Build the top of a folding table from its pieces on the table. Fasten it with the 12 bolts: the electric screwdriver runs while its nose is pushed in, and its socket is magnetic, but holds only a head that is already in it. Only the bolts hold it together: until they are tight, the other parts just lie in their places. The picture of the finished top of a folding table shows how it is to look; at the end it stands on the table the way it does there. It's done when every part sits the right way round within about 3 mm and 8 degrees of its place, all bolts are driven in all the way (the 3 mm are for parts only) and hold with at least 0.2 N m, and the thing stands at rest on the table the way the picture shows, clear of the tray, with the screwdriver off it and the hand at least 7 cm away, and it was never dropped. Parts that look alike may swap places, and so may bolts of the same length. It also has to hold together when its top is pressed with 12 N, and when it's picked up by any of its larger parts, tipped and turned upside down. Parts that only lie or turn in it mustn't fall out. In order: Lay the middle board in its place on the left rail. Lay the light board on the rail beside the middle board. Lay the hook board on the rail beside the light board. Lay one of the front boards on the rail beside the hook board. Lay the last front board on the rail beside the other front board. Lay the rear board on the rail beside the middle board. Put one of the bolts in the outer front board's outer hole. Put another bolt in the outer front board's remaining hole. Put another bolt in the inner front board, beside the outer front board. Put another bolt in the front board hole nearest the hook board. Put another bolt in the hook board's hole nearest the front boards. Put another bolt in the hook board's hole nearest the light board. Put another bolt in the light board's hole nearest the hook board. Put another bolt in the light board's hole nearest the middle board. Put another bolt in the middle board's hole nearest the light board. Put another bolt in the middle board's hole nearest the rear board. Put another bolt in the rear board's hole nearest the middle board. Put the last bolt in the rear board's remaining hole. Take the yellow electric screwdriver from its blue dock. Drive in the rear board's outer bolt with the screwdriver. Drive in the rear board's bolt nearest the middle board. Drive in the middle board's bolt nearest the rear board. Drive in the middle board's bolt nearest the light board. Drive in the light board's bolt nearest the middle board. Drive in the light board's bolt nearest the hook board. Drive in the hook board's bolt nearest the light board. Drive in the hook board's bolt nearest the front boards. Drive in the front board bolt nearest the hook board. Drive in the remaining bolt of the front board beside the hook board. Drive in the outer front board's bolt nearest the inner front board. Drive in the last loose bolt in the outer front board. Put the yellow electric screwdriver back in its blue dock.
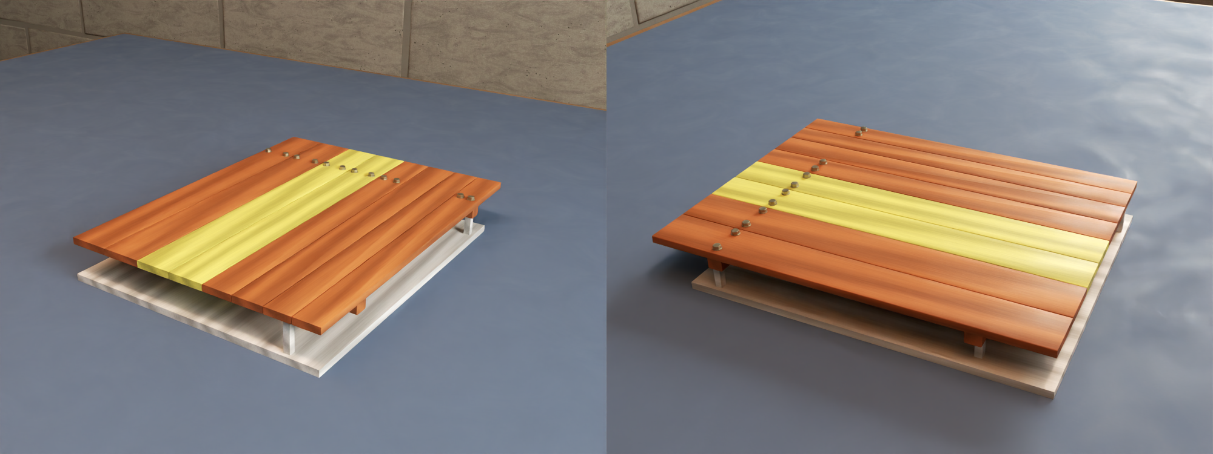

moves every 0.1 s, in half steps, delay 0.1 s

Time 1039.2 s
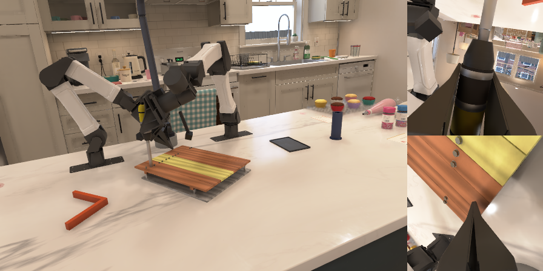C517 R465586510570572500429570509000 L444557470408540502499502400032

L520560510518492484500
L512546507514494486500
L507530505508496490500
L503514503505498493500
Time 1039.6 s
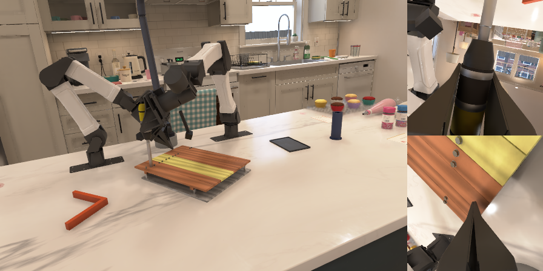C517 R465586510570572500429570509000 L444556470408539501500502400032

L500498500501500498500
L500482496497500503500
L493464497491502507500
L487446499486506512500
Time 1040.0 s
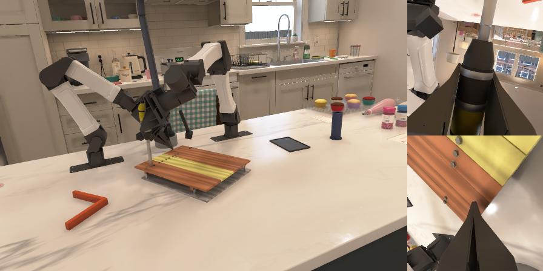C517 R465586510570572500429570509000 L444556470408539501499501400032

L489432495483506515500
L484418498480508518500
L484410496476510520500
L484408496474510520500
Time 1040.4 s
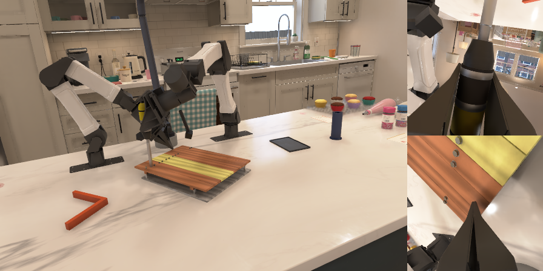C517 R465586510570571500429570509000 L444555469408538501500501400032

L484418502
hold
hold
hold
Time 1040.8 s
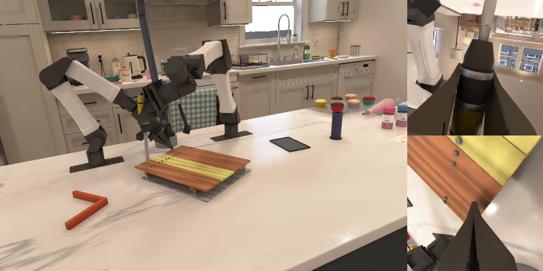C517 R465586510570572500429570509000 L443549469406535500498496400032

L489452500486508514500
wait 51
L492458499
L489462495490504509500
L482466492493504506500
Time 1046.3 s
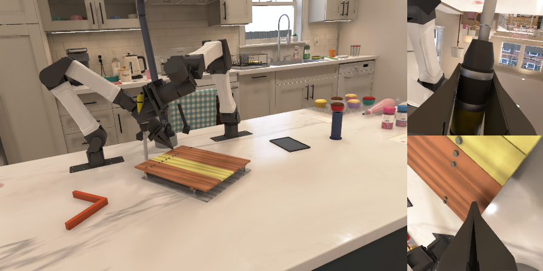C517 R465586510570571500429570509000 L443549469406534501498495400032

L484470482497502503500
L482478482499502502500
L483484484499502502500
L485486489498502504500
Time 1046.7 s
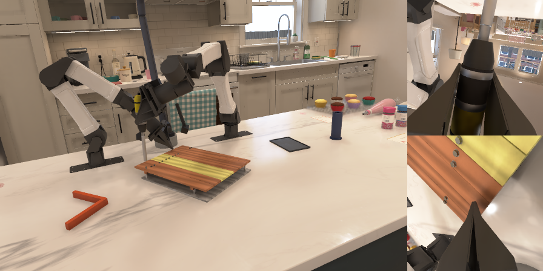C517 R465586510570572500429570509000 L441549467407537501498499400032

L488482493
hold
L490470498490504509500
hold
